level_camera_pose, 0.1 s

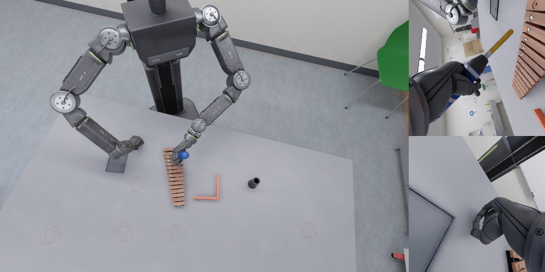R -310 1134 425, 20 98 -4, 24 -1 97, 0, tips 15 35 90, 16 45 91, 5 38 55, -8 35 49, -18 34 44. L -64 976 276, 8 45 -89, 97 17 18, 0, tips 14 -47 101, 18 -60 104, 4 -33 103, -10 -49 102, -23 -48 90. Base. Camera 1137, 5 92 40, 100 -5 0
R422784356520598496524499597000t500500500i500500500m500500500r500500500l500500500 L484744319508545411597517518000t500500500i500500500m500500500r500500500l500500500 B500500500

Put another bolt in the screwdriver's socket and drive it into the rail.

R422785356503600499524500597000t500502499i500497498 L484744319508546411597517518000t498488494i500503500m500505497l500501500
